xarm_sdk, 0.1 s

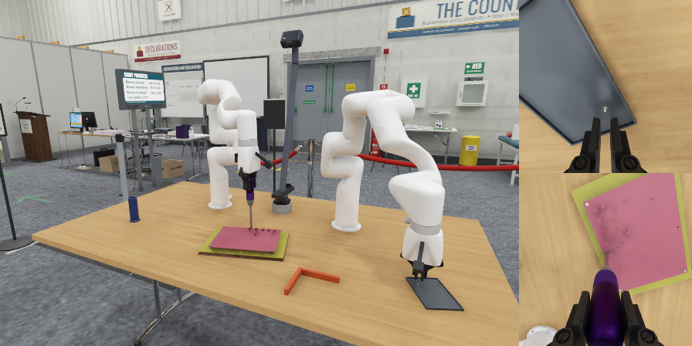R 314 -10 224, -1 2 -100, 100 -8 -2, 31. L 412 617 44, -17 1 -99, -10 -100 0, 10. Camera 1371 569 547, -87 -44 -23, -45 89 -1
right.set_servo_cartesian([314.1, -10.2, 224.3, -179.1, -1.2, 85.7])
right.set_gripper_position(300)
left.set_servo_cartesian([411.5, 616.7, 44.0, 179.8, 9.9, -5.7])
left.set_gripper_position(95)

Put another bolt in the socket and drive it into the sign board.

right.set_servo_cartesian([313.7, -9.2, 224.3, -179.4, -1.2, 85.7])
right.set_gripper_position(1)
